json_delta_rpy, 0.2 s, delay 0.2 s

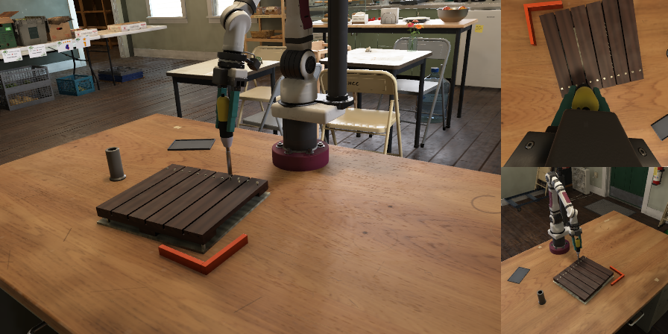R 290 -29 191, 23 -4 -97, -18 -98 0, 33. Camera 1049 673 506, -71 -59 -38, -62 78 -7

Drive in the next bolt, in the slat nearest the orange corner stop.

{"arm": {"position": {"x": 0.3, "y": -0.2, "z": -3.6}, "grip": 0.00}}
